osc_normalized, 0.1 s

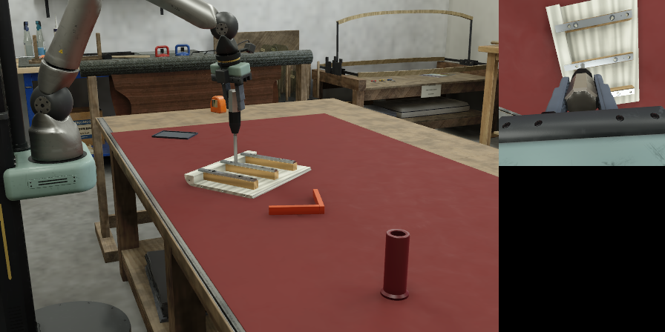R 524 -203 206, 15 8 -98, 48 -88 0, 33. Base. Camera -37 -1747 496, 35 90 -28, 93 -37 -2

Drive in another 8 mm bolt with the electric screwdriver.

[0.000, 0.000, 0.000, 0.000, 0.000, 0.000, 1.00, 0.000, 0.000, 0.000]
